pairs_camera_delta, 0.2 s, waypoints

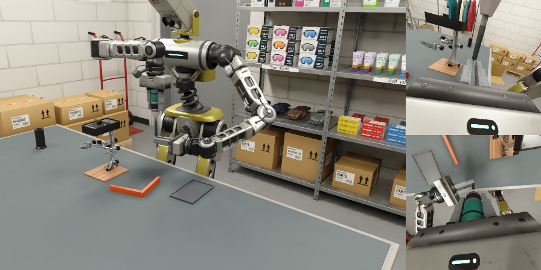R -177 -107 1306, -3 95 32, -88 -18 44, 34. L -173 18 1347, -92 -15 37, 40 -29 87, 10. Base. Camera 595, 2 -94 -33

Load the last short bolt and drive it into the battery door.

R: position x=+0 y=-1 z=+0 rotation rx=+0.0 ry=+0.1 rz=+0.0 grip=-34 | L: position x=+0 y=-1 z=+0 rotation rx=+0.0 ry=+0.1 rz=-0.1 grip=+1 | base forward=+0 left=+0 turn_left=+0.0
